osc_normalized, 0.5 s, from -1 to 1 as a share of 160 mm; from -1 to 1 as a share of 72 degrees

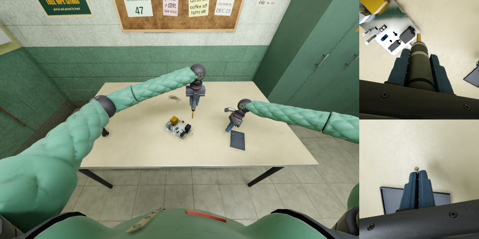R 666 -357 43, -23 33 -92, 95 -13 -28, 2. L 742 -104 231, -1 0 -100, 0 -100 0, 30. Base. Head -1 47. Camera 145 -6 738, 67 -1 -74, -1 -100 0

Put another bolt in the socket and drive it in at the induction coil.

[0.319, 0.637, 0.040, 0.425, 0.071, 0.217, 0.90, 0.162, -0.139, 0.027, 0.000, 0.000, 0.000, 1.00, 0.000, 0.000, 0.000, 0.000, 0.000]
